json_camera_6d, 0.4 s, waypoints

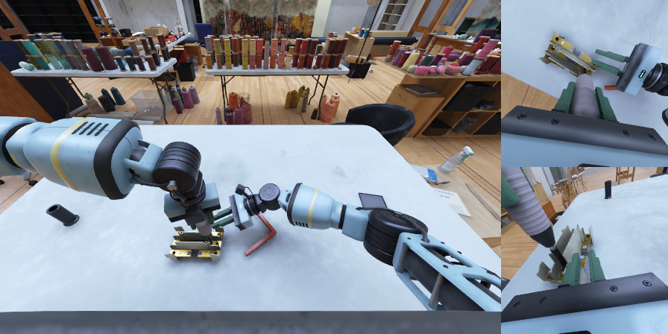R -120 185 564, -91 41 7, -26 -68 68, 16. L -129 146 447, -1 70 71, 95 -22 23, 36. Base. Head 0 45. Camera 603, 0 -71 -71
{"right": {"position": [-0.120, 0.185, 0.564], "rotation": [-0.328, -0.602, -0.728, -0.261, -0.683, 0.683], "gripper": 0.016}, "left": {"position": [-0.129, 0.146, 0.447], "rotation": [-0.321, -0.678, 0.661, 0.947, -0.224, 0.230], "gripper": 0.036}, "base": [0.000, 0.000, 0.000], "head": [-0.001, 0.787]}

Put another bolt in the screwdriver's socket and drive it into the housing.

{"right": {"position": [-0.120, 0.186, 0.565], "rotation": [-0.330, -0.602, -0.727, -0.261, -0.682, 0.683], "gripper": 0.017}, "left": {"position": [-0.129, 0.150, 0.450], "rotation": [-0.321, -0.673, 0.667, 0.947, -0.223, 0.231], "gripper": 0.000}, "base": [0.000, 0.000, 0.000], "head": [-0.002, 0.787]}
